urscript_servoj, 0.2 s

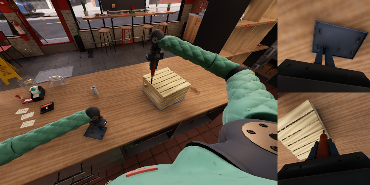R joints 62 61 -54 113 -98 105 -127, 703 -369 1110, 0 0 -100, 10 100 0, 30. L joints 51 44 -84 119 54 -85 42, 551 116 775, 0 0 -100, 56 83 0, 9. Torso joints 764. Base. Head -21 46. Camera 137 -31 1524, 64 -25 -72, -36 -93 0
servoj([1.0856, 1.0561, -0.9448, 1.9760, -1.7189, 1.8345, -2.2143]) # right
rq_move(185) # right
servoj([0.8862, 0.7633, -1.4748, 2.0852, 0.9471, -1.4801, 0.7321]) # left
rq_move(233) # left
set_torso([0.764])
set_base([0.000, 0.000, 0.0000])
set_head([-0.3705, 0.8017])

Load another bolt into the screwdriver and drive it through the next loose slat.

servoj([1.0828, 1.0568, -0.9463, 1.9766, -1.7228, 1.8307, -2.2150]) # right
rq_move(207) # right
servoj([0.8858, 0.7623, -1.4753, 2.0838, 0.9473, -1.4799, 0.7318]) # left
rq_move(254) # left
set_base([0.000, 0.000, -0.0001])
